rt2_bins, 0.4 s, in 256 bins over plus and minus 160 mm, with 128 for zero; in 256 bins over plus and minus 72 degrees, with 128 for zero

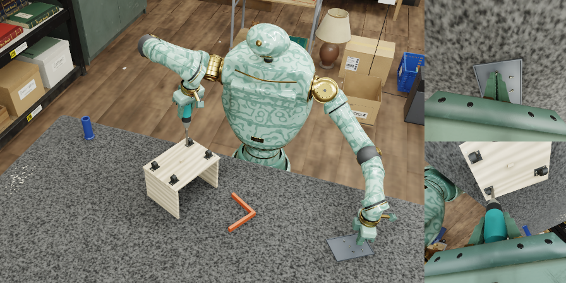R 419 -238 1096, -12 -21 -97, 87 -50 0, 37. L 530 493 775, 0 0 -100, 98 19 0, 2. Base. Camera 1602 268 2087, -71 -24 -66, -33 94 2

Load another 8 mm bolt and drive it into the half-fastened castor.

0 128 128 120 128 128 128 255 128 128 128 128 128 128 254 128 128 128
